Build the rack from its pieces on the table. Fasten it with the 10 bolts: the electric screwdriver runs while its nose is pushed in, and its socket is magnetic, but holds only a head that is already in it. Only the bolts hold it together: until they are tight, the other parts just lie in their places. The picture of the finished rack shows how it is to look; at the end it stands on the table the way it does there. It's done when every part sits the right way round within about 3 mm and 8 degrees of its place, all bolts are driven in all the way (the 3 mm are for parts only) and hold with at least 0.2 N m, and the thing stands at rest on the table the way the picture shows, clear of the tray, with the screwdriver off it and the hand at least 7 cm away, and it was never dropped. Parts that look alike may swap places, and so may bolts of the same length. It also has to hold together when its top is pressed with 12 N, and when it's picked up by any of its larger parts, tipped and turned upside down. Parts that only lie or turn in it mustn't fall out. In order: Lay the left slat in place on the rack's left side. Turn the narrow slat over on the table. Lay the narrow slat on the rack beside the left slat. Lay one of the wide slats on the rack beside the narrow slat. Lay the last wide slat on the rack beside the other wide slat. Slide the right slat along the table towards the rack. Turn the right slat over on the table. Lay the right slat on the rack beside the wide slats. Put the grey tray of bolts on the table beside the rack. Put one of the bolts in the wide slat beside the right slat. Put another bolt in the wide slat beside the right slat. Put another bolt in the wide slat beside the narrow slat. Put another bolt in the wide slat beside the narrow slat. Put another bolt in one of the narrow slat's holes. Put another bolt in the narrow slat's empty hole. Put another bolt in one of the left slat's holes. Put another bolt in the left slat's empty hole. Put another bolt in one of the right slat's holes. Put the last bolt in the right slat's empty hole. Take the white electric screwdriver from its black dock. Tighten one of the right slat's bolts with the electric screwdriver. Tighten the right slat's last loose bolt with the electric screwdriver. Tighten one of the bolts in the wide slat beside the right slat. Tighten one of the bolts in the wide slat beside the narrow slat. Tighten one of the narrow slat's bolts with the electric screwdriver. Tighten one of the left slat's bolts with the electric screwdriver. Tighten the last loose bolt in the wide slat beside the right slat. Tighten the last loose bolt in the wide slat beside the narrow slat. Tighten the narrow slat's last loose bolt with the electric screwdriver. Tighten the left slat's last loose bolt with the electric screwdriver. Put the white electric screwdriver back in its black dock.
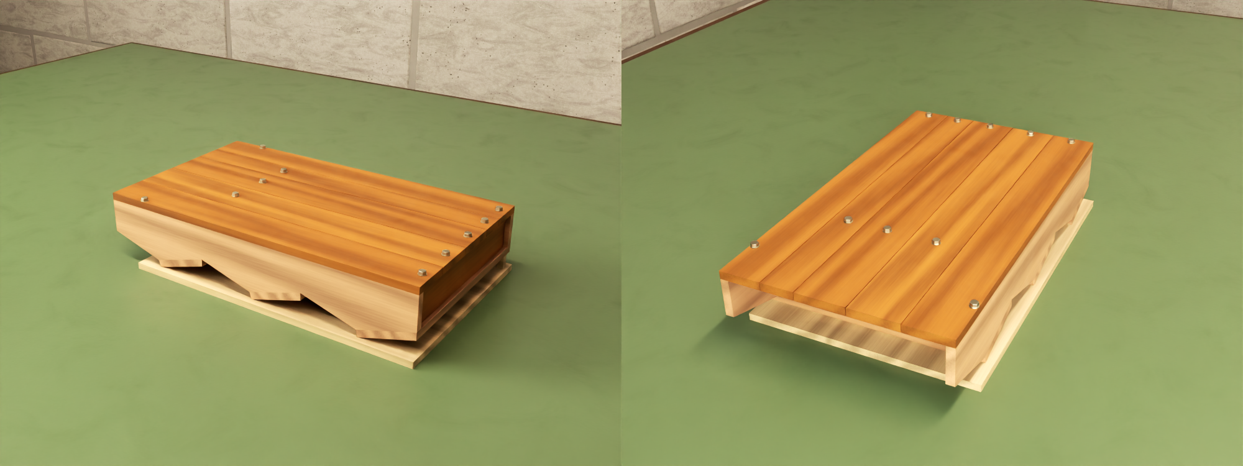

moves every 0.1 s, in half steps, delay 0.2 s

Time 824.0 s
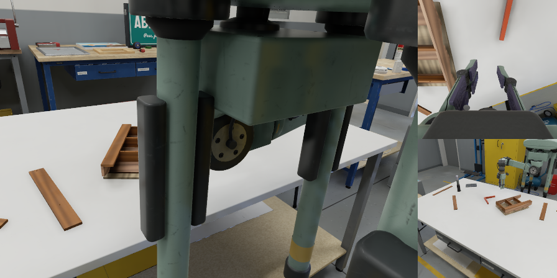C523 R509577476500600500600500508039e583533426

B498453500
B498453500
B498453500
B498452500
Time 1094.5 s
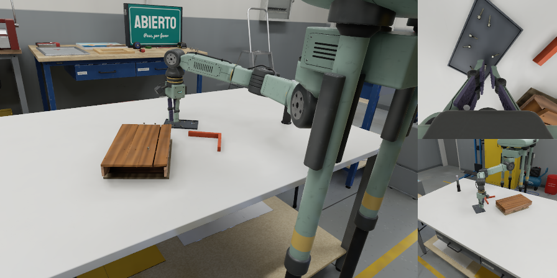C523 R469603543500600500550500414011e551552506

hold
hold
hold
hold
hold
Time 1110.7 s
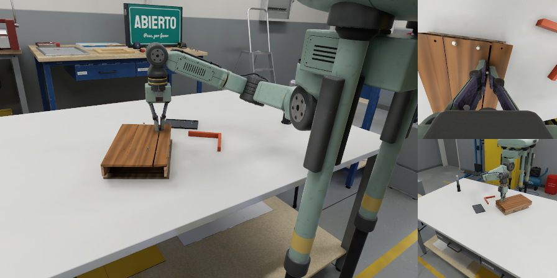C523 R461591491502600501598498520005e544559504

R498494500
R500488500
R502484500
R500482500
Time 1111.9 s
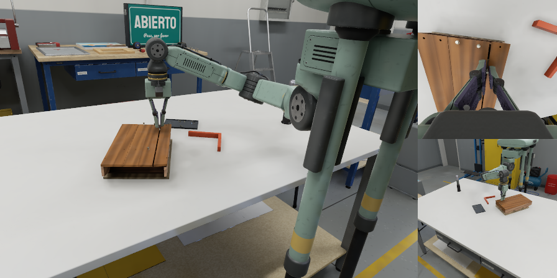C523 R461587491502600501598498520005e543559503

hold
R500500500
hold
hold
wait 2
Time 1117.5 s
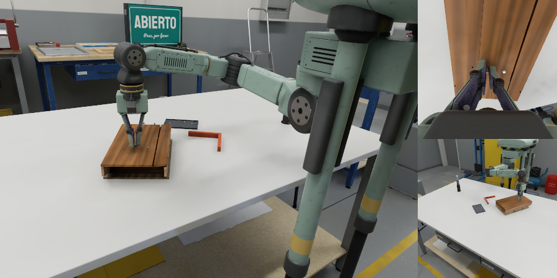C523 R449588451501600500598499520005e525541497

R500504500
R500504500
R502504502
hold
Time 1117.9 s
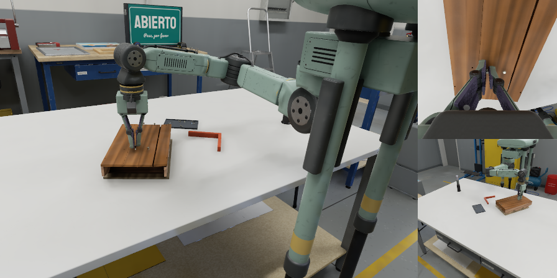C523 R449589451501600500598499520005e525541497

hold
R500502500
R500504500
R500504500
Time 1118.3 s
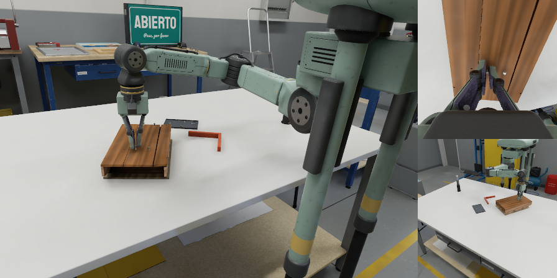C523 R449589451501600500598499520005e525541497

hold
hold
hold
hold
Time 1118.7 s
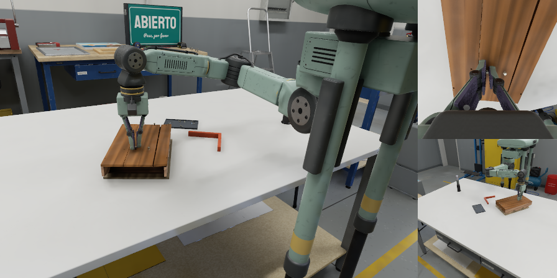C523 R449590451501600500598499520005e525542497

Re472644477
hold
hold
hold
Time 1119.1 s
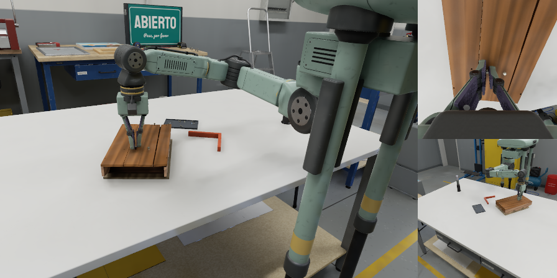C523 R449590451501600499598499521005e522559495

hold
hold
hold
hold
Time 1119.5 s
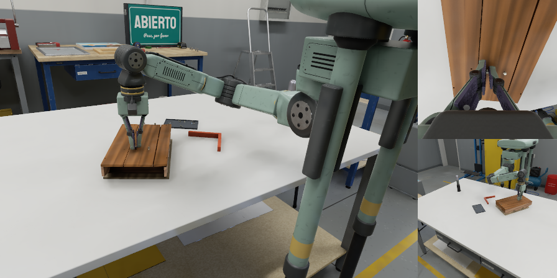C523 R449590451501600500598499520005e522560494

hold
hold
hold
hold
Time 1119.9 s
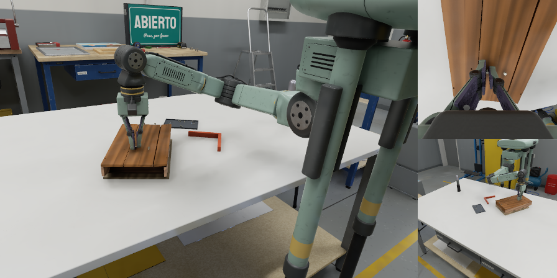C523 R449590451501600500598499520005e522560494

hold
hold
hold
hold
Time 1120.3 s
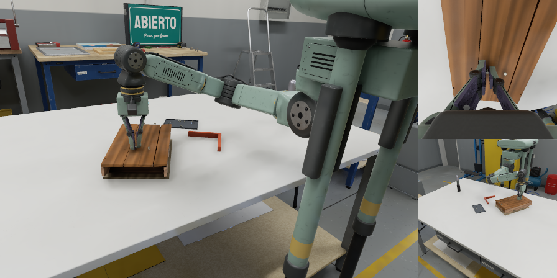C523 R449590451501600500598499520005e522560494

hold
hold
hold
hold
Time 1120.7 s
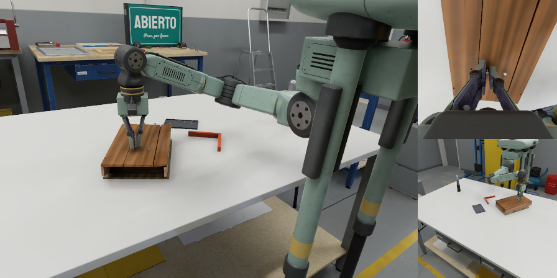C523 R449590451501600500598499520005e522560494

hold
hold
hold
hold
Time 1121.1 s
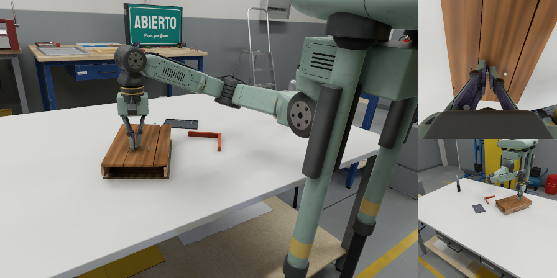C523 R449590451501600500598499520005e522560494

hold
hold
hold
hold
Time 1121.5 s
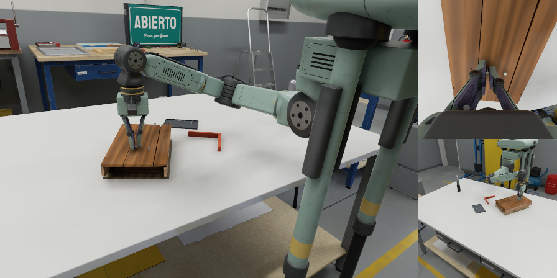C523 R449590451501600500598499520005e522560494

hold
hold
hold
hold
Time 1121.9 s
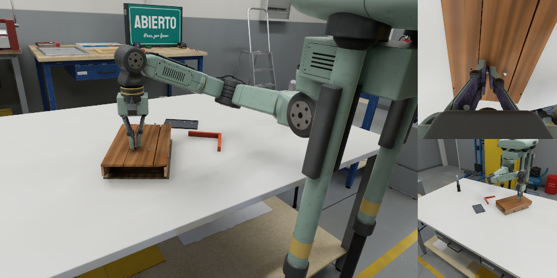C523 R449590451501600500598499520005e522560494

hold
hold
hold
hold
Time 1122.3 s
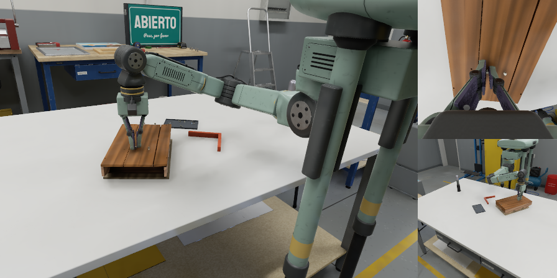C523 R449590451501600500598499520005e522560494

hold
hold
hold
hold
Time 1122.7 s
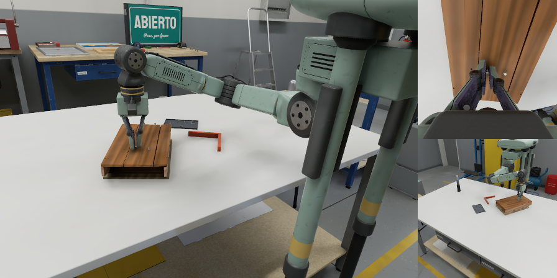C523 R449590451501600500598499520005e522560494

hold
hold
hold
hold
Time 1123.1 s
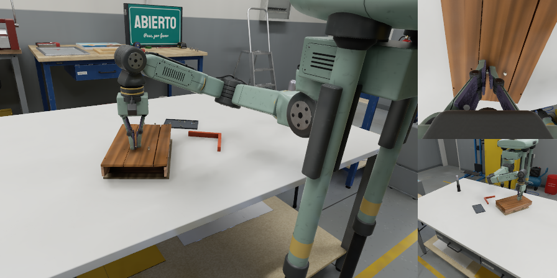C523 R449590451501600500598499520005e522560494

hold
hold
hold
hold
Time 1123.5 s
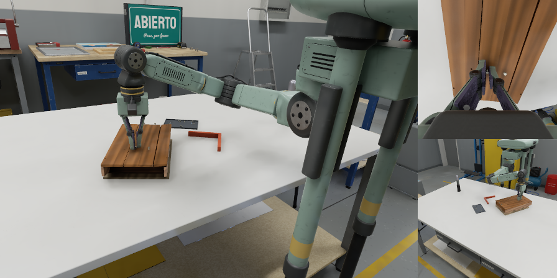C523 R449590451501600500598499520005e522560494

hold
hold
hold
hold
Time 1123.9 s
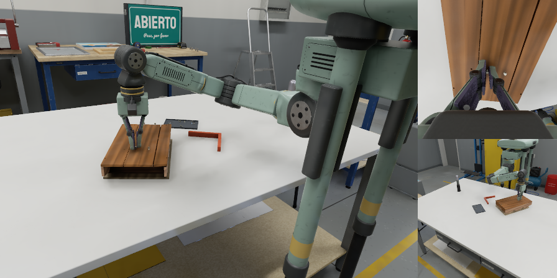C523 R449590451501600500598499520005e522560494

hold
hold
hold
hold
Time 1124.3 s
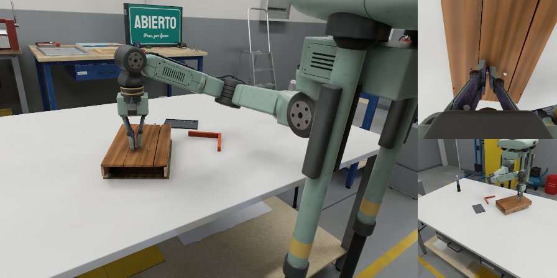C523 R449590451501600500598499520005e522560494

hold
hold
hold
hold
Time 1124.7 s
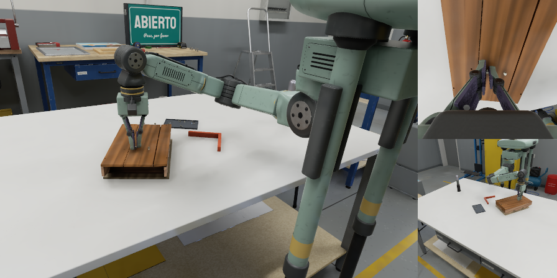C523 R449590451501600500598499520005e522560494

hold
hold
hold
hold
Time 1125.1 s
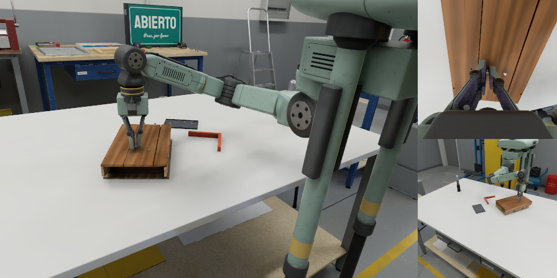C523 R449590451501600500598499520005e522560494

hold
hold
hold
hold
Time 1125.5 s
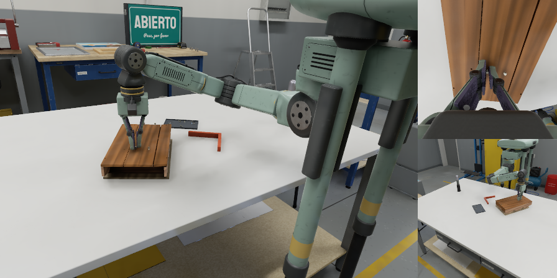C523 R449590451501600500598499520005e522560494

hold
hold
hold
hold
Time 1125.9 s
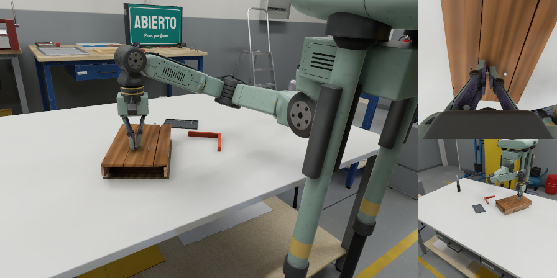C523 R449590451501600500598499520005e522560494

hold
R500500500500500500505
hold
hold
hold
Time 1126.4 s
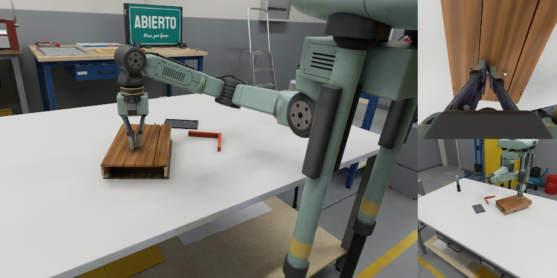C523 R449590451501600500598499520012e522560494

R500498500
R500486502e504476504
R499474506e507452509
R506470519500490500500e519444516
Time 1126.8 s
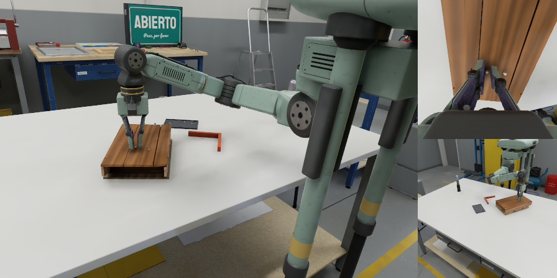C523 R449589451501600500598499520011e522558495

R513474535500478500500e532448521
R521484556500470500500e550448524
R526490571500464500500e564442528
R527504577498462500500e566450526
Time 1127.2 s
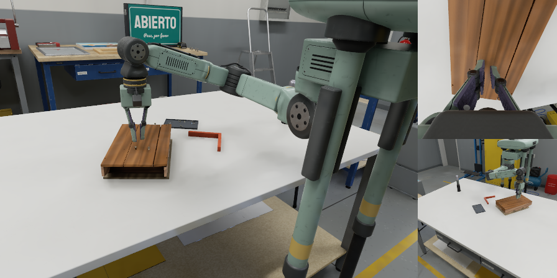C523 R451583458501600501594499533011e528546498

R523504576498462500500e563450520
R526510573500464500500
R528508573500462500500e549502514
R528504575500462500500
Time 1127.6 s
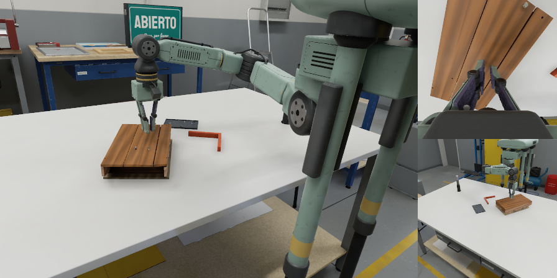C523 R457585474501600500582499557011e541538503

R526504571500462500500
R524506570500462500500
R526510569500462500500e537508509
R528512571502462500500
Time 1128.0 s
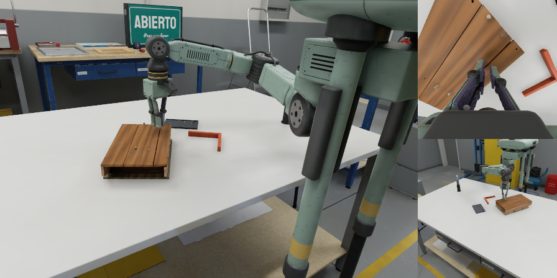C523 R462586489501600500563500578011e550540505

R526510573502462500500
R526508573500462500500
R526504573500462500500
R528504571502462500500e528500502
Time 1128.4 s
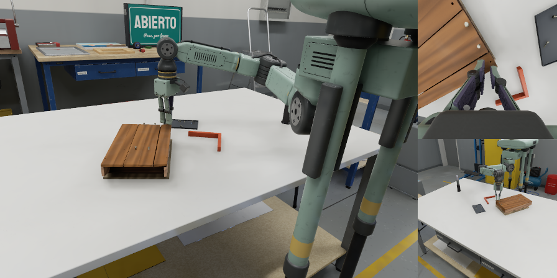C523 R468588504500600500539500592011e557542507

R528506573502462500500
R528508575500462500500
R524510572500462500500
R526512575502460500500
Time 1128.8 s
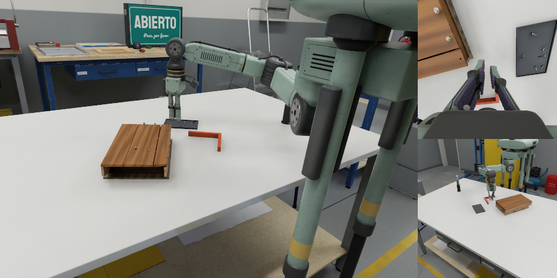C523 R474589519500600500513500599011e562544507

R524512570502462500500e512500501
R526512573500462500500
R526514575500462500500
R526522569500462500500
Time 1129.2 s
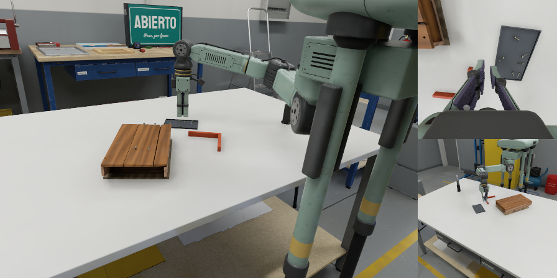C523 R479591535500600500485500599011e564544508

R521526560502464500500
R518534550502470500500
R515540537502478500500
R508542523
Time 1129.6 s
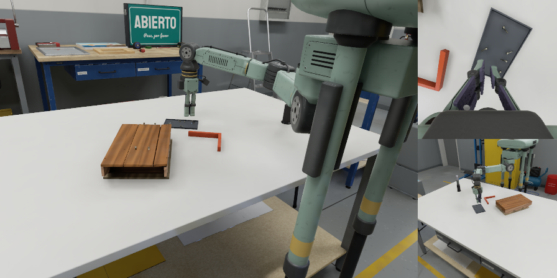C523 R484598549500600499458501591011e564547508

R503534510e504510500
R500520502
R500506500
hold
